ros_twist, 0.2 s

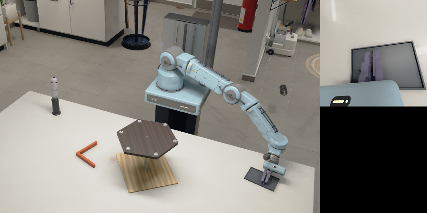R 451 630 21, 81 -11 -57, -14 -99 0, 6. Base. Camera 1850 564 1266, -79 -27 -56, -36 93 6

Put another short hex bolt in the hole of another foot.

twist: {linear: {x: 0.008, y: -0.038, z: 0.070}, angular: {x: -0.01, y: 0.06, z: -0.09}}
gripper: {position: 0.000}
cmd_vel: {linear: {x: 0.000, y: 0.000}, angular: {z: 0.00}}
